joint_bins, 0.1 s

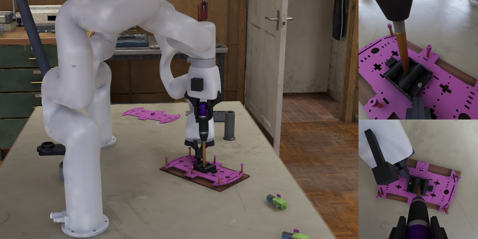R joints 37 1 5 118 0 59 -16, 417 -14 217, 2 3 -100, 84 -54 0, 31. L joints 26 18 -7 137 81 52 -148, 413 62 43, -11 -76 -64, -99 15 0, 0. Camera 208 -1636 709, 8 95 -30, 100 -8 0

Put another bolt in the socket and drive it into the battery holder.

128 131 128 123 128 132 128 54 128 128 128 128 128 128 128 0
